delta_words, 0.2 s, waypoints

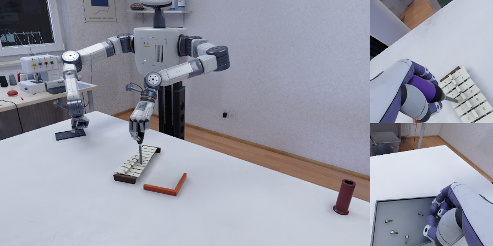R -597 601 1330, -32 95 3, 8 0 100, 0, tips 17 36 106, 19 58 108, 6 44 74, -10 40 66, -21 39 59. L -179 450 966, 1 100 0, 36 -1 93, 27, tips 15 -23 124, 24 -65 125, 7 -65 125, -10 -44 56, -22 -42 51. Base. Camera 617, 0 38 93, 100 -1 0

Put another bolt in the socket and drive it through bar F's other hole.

R right 0 close 1t500500500i499500500m500500500r500499500l500500499 L down 3 tipaway 0 close 15t503465487i497515495m500514494r500500500l500500501 B500500500
